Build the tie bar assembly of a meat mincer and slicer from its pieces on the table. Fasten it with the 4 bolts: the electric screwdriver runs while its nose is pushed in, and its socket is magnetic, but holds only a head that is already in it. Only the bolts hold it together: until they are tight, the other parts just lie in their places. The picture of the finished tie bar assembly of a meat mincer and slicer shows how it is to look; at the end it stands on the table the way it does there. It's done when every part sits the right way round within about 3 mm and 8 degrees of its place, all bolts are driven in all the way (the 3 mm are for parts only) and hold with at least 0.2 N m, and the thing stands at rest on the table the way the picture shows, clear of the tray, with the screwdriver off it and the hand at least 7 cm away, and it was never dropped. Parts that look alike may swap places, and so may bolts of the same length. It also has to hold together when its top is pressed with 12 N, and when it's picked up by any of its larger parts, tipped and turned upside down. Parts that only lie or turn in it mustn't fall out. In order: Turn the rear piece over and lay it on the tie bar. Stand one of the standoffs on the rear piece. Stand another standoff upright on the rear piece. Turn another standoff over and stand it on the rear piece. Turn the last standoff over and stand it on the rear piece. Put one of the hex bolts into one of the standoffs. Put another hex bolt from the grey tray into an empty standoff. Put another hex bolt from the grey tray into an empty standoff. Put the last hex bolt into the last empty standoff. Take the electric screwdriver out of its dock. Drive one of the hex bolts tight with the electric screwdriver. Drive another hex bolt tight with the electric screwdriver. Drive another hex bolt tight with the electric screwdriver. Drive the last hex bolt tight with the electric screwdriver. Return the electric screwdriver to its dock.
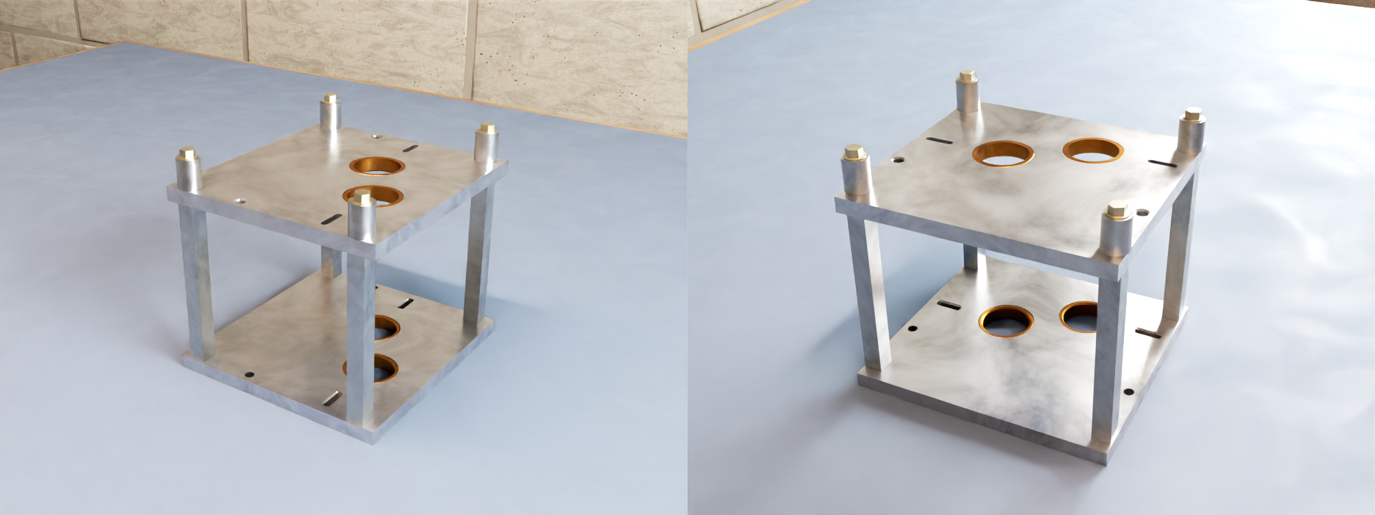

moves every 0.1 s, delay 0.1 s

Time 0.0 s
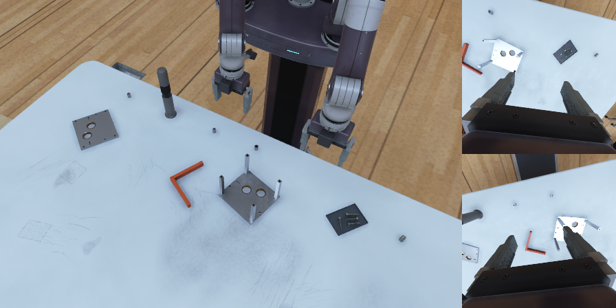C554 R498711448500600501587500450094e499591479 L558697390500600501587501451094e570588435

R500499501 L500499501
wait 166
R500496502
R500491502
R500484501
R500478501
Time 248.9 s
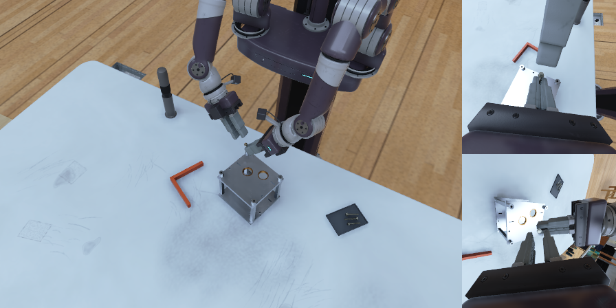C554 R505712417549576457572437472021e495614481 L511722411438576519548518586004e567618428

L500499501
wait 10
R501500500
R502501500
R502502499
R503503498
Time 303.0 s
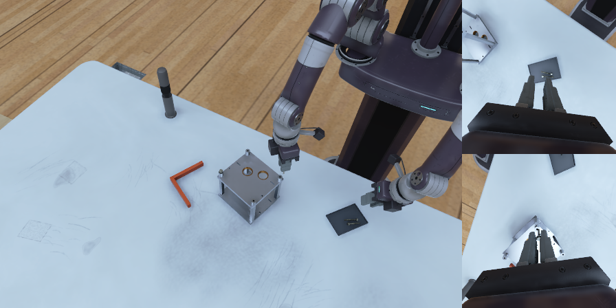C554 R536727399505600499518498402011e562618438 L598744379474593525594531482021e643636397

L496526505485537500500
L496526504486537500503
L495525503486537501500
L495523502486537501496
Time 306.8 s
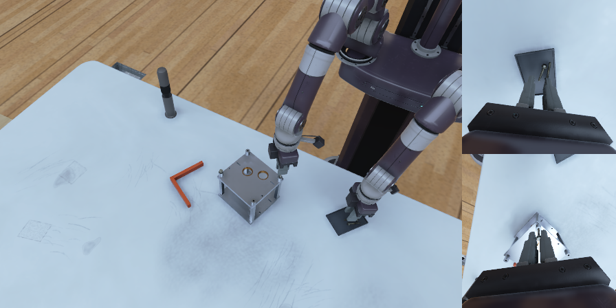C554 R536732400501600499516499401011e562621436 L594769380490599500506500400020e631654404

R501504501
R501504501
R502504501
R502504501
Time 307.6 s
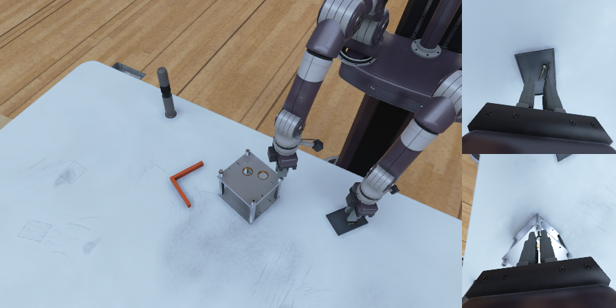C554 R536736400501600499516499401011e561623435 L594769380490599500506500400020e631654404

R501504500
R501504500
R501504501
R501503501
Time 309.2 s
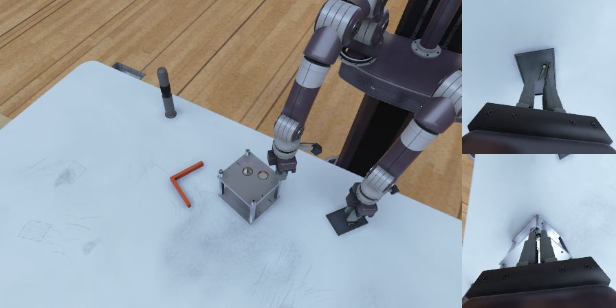C554 R536740400501600499516499401011e560626434 L594769380490599500506500400020e631654404

hold
hold
R501499500500497500500
R501499500500487500500
R501499500500474500500
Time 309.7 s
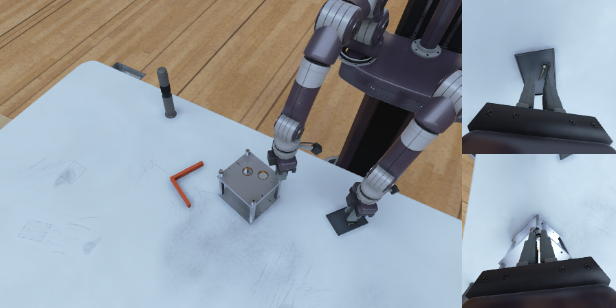C554 R536741400501600499524499403011e560627434 L594769380490599500506500400020e631654404

R501499500500461500500
R502500500500451500500
R502500500500448500500
R502500501500447500500
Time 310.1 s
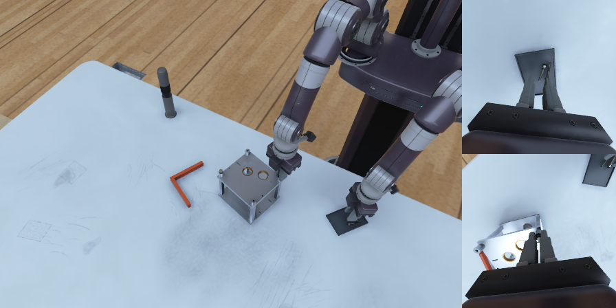C554 R536741400502600500573498432011e560627434 L594769380490599500506500400020e631654404

R501500501500447500500
R501500501500447500500
R501500500500446500500
R501500500500447500500
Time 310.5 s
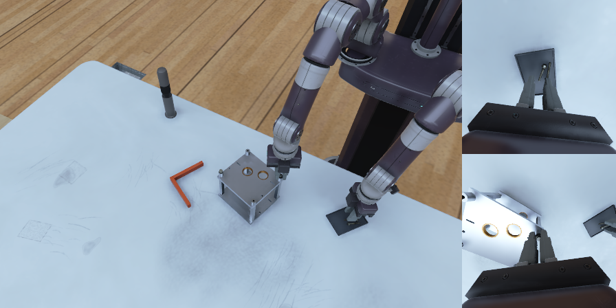C554 R536741400502600501600498504011e560627433 L594769380490599500506500400020e631654404

R501500500500447500500
R501501500499447500500
R501501500499447500500
R501501500499446500500
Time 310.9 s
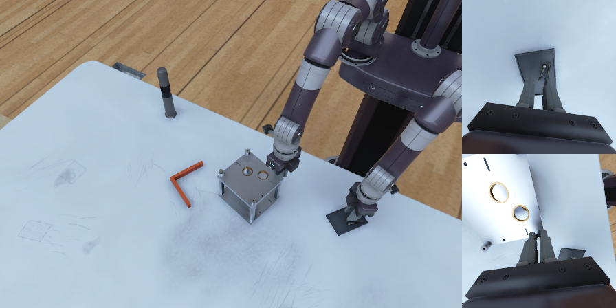C554 R536741400502600502567497574011e560627433 L594769381490599500506500400020e631654404

R502501500500447500500
R502501500500447500500
R502501500500447500500
R502501501500450499500
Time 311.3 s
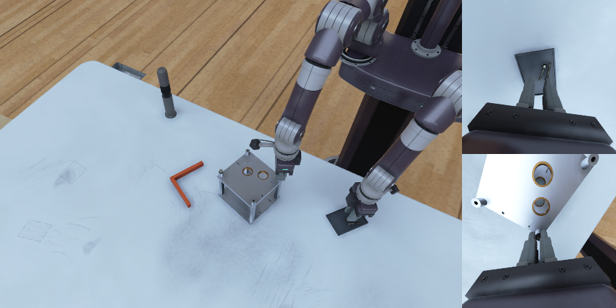C554 R536741400500600503484497599011e560627433 L594769380490599500506500400020e631654404

R502501501500460499500
R502501501500476499500
R502501501500499500500
R502502501499522500500
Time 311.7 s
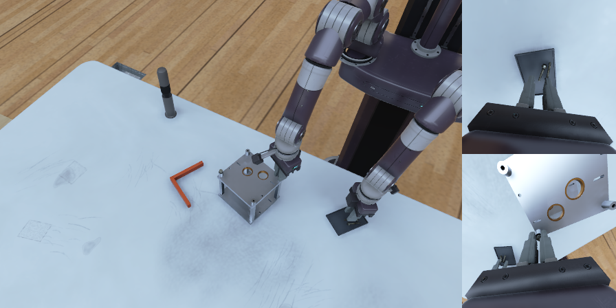C554 R536741400499600502451498587011e560627433 L594769380490599500506500400020e631654404

R502502501499540500500
R501502501500550499500
R501502501500554499500
R501501501500555500500
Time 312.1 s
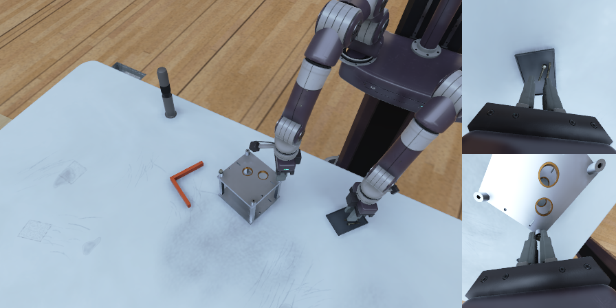C554 R536741400501600502516498599011e560627433 L594769380490599500506500400020e631654404

R502501501500556500500
R502501501500556499500
R502501501500556499500
R502501501500556499500
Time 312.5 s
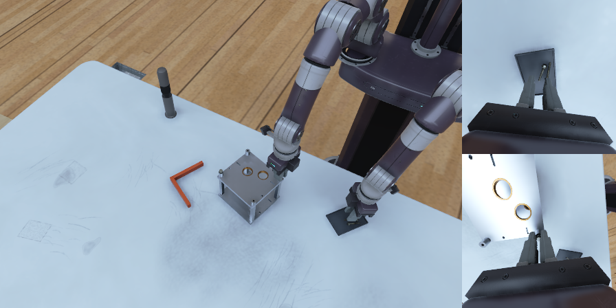C554 R536741400502600501582498557011e560627433 L594769380490599500506500400020e631654404

R502502501500555500500
R502502500500555500500
R502502500500556499500
R501502500500555499500
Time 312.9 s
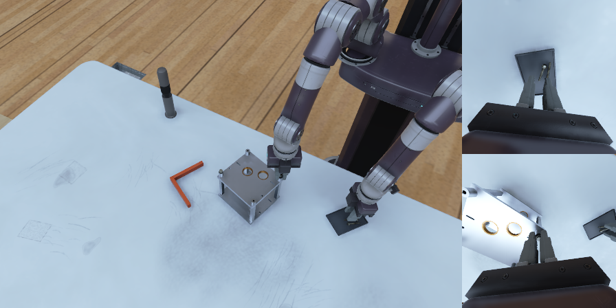C554 R536741400502600501599498490011e560627433 L594769381490599500506500400020e631654404

R501502500499556500500
R501502500499556500500
R501502500500555500500
R501502500500556500500
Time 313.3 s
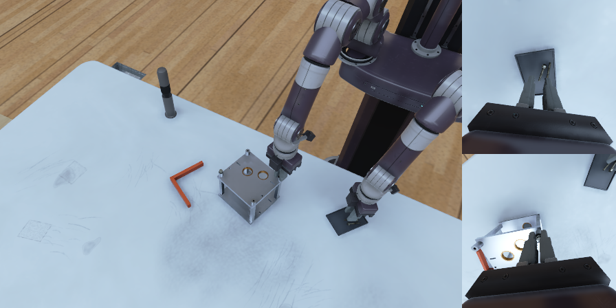C554 R536741400502600500553499415011e559627433 L594769380490599500506500400020e631654404

R501502501499555500500
R501502501499556500500
R501502500500556500500
R501501500500555500500
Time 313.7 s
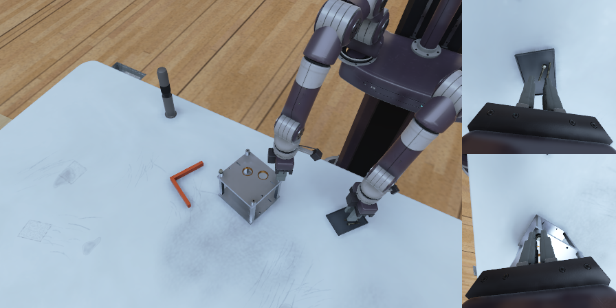C554 R536741400500600499475500403011e560626433 L594769380490599500506500400020e631654404

R501501500500555500500
R501501500499556500500
R501501500499556500500
R501501500500556500500
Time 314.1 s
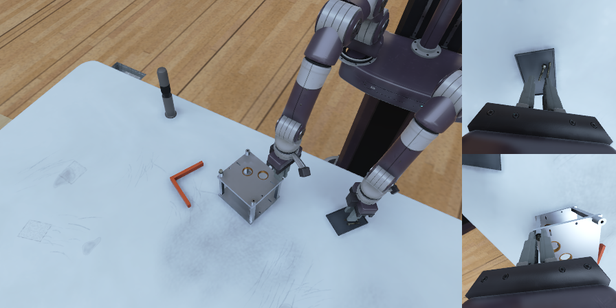C554 R536741400500600500418499442011e560626433 L594769380490599500506500400020e631654404

R501501500500556500500
R501501501499552500500
R501501501499542500500
R501501500500529500500
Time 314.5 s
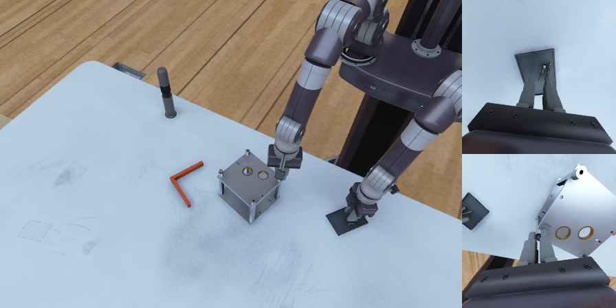C554 R536741400500600500401499515011e560626433 L594769380490599500506500400020e631654404

R501501500500515500500
R501501500500506500500
hold
hold
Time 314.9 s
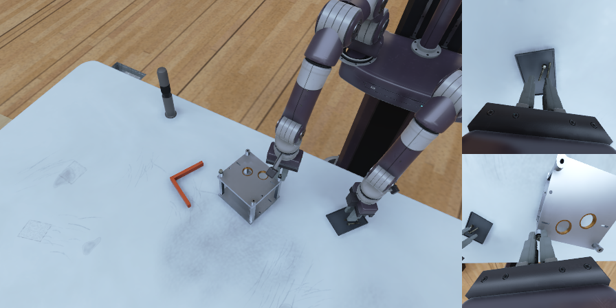C554 R536741400500600501406499534011e560627433 L594769380490599500506500400020e631654404

hold
hold
R501500500
R501497500
R501496500
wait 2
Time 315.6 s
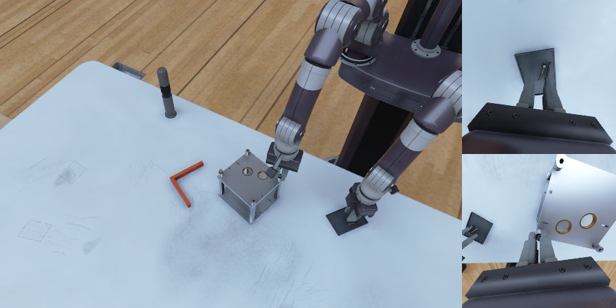C554 R536741400500600501406499534011e560626433 L594769380490599500506500400020e631654404

hold
hold
hold
hold
hold
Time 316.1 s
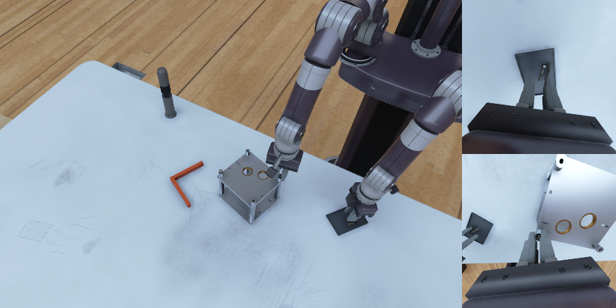C554 R536741400500600501406499534011e560626433 L594769380490599500506500400020e631654404

hold
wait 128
L501500501500500500503
L501501500500501500500
L501503500500503500491
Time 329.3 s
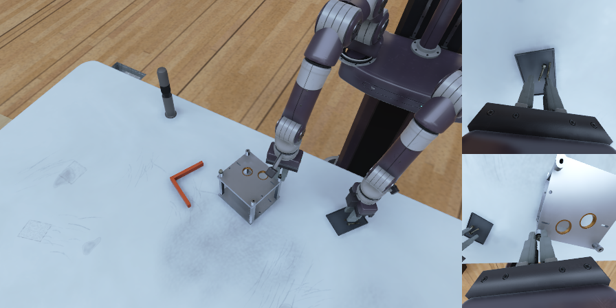C554 R536741400500600501406499534011e560626433 L594769380490599500506500400023e631654404

L502504500500504500500
L502504500500504500492
L501504500500503501500
L501504500500503501500
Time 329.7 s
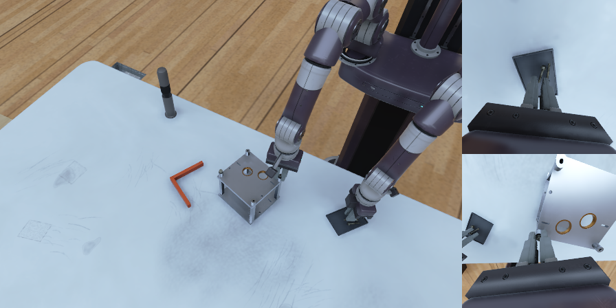C554 R536741400500600501406499534011e560626433 L594771380490600500501500400011e631656403

L502504501
L502503500
L501503500
L501503501
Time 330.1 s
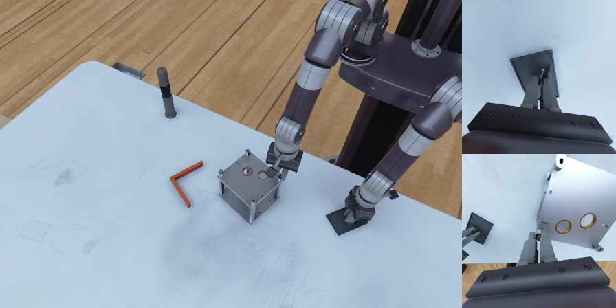C554 R536741400500600501406499534011e560626433 L594773380489599501498501400011e631658403

R501499501 L501498501
hold
hold
hold
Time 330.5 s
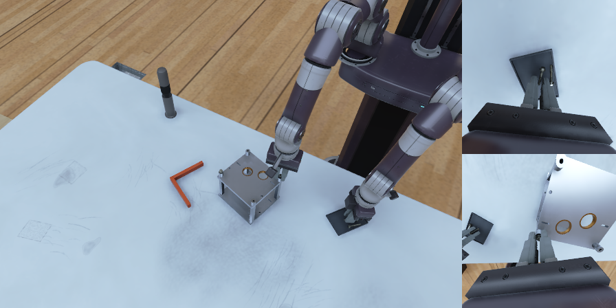C554 R536741400500600501406499534011e560626433 L594773380489599501498500400011e631658403

hold
hold
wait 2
L501499501500500500489
hold
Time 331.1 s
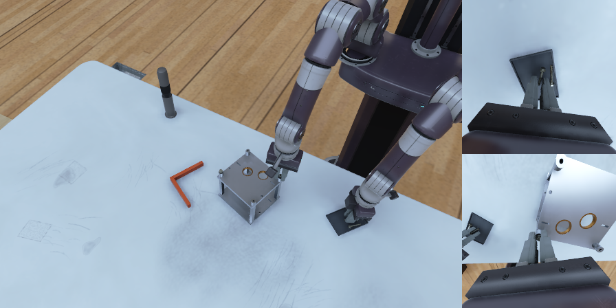C554 R536741400500600501406499534011e560626433 L594773380489599501498501400003e631658403

hold
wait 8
L501499500500500500514
L501499500500500500512
hold
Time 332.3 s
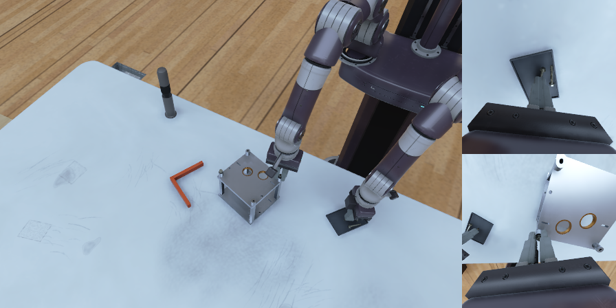C554 R536741400500600501406499534011e560626433 L594773380490599501498501400013e631658403

L501499501
L501498501
L501496501
L501494500499500500507
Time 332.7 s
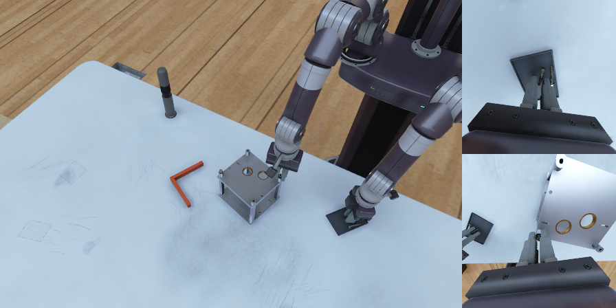C554 R536741400500600501406499534011e560626433 L594773380490599501498501400012e631657403

L501492500
L501491501500500500507
L501492501
L500493500
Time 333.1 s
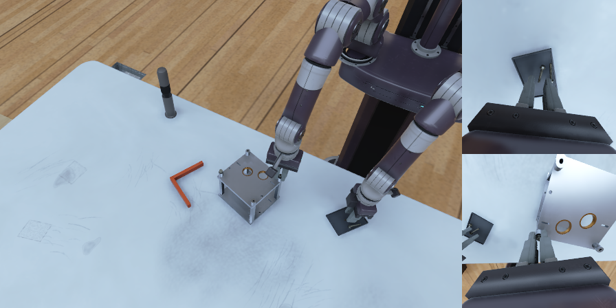C554 R536741400500600501406499534011e560626433 L594770380489599500498500400020e632654403

hold
hold
L501499501
hold
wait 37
